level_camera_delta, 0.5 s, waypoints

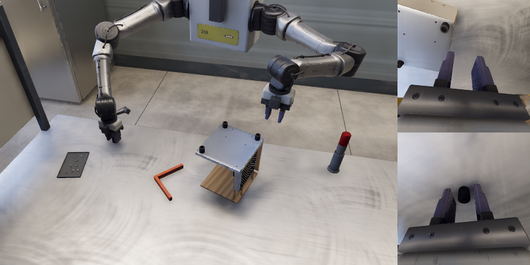R -394 935 1090, 0 100 0, 89 0 -45, 33. L 254 641 860, 0 100 0, 89 0 -45, 33. Base. Camera 960, 0 64 77, 100 1 0

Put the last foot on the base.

R500500500500500500467 B500500500
